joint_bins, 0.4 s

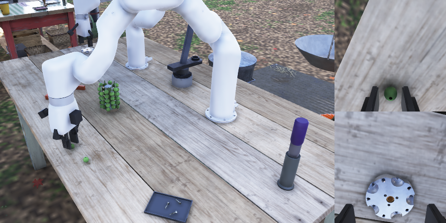R joints 25 -74 -89 134 -78 80 -33, 189 -719 58, 0 0 -100, 20 -98 0, 85. L joints 39 41 -30 97 26 49 -62, 632 185 38, 0 0 -100, -86 -50 0, 30. Camera 860 1068 644, -50 -70 -51, -81 59 0

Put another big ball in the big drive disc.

128 128 128 128 128 128 128 244 131 132 124 127 134 128 123 85
